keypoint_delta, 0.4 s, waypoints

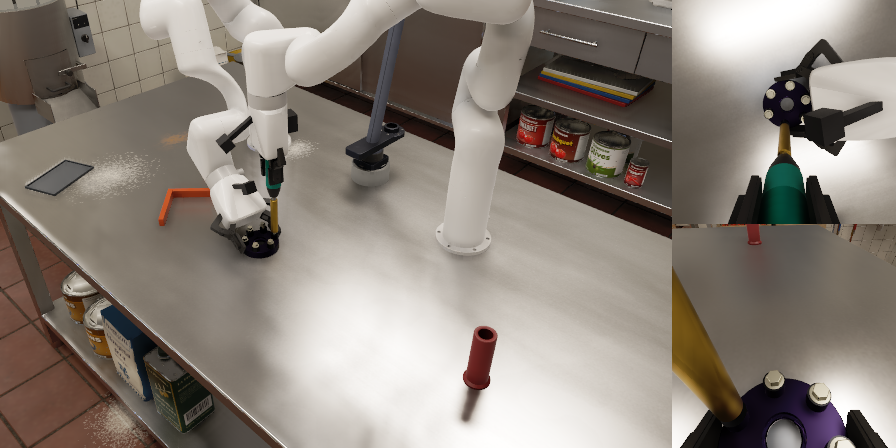R -171 839 1100, 53 51 -68, -79 0 -61, 84. L -131 664 1105, -1 100 1, -46 -1 89, 32. Camera 861, 0 59 81, 100 0 0

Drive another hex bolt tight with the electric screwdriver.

R500499500496500497503500503 L503507500516501472487500529
